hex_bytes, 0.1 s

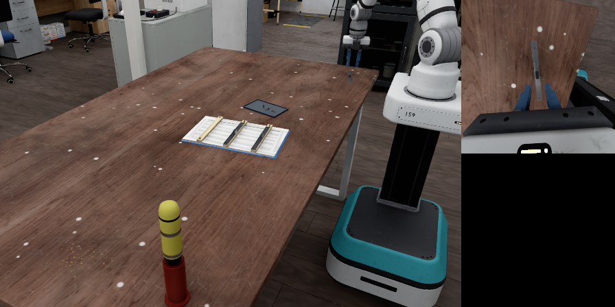R 552 538 1715, 0 100 0, 97 0 -23, 28. Base. Camera 603, 0 51 86, 100 0 0

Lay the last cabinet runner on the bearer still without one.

82C7F6872800800800C7C800800800
